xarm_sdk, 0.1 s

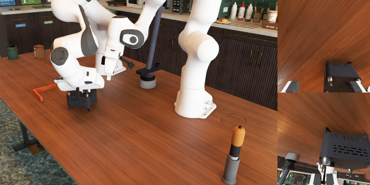R 447 46 882, -53 -35 -77, 67 -73 -13, 8. L 289 28 916, 12 -13 -98, 73 68 0, 80. Camera 975 980 1368, -61 -66 -43, -74 67 1
right.set_servo_cartesian([447.5, 45.8, 881.5, -170.1, 38.5, 48.6])
right.set_gripper_position(87)
left.set_servo_cartesian([288.6, 27.7, 915.5, 180.0, 10.1, 133.1])
left.set_gripper_position(847)

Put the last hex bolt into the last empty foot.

right.set_servo_cartesian([447.5, 45.9, 880.5, -170.1, 38.5, 48.6])
right.set_gripper_position(63)
left.set_servo_cartesian([288.8, 27.4, 915.6, 180.0, 10.1, 133.1])
